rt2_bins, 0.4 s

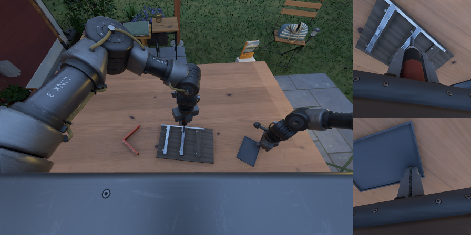R 362 -461 15, 0 0 -100, 82 -57 0, 2. L 439 -40 153, 1 0 -100, 34 -94 0, 31. Base. Head 0 60. Camera 116 0 757, 50 0 -87, 0 -100 0

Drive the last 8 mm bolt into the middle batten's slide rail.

0 128 128 128 128 128 128 255 128 128 128 128 128 128 231 128 128 128 128 128
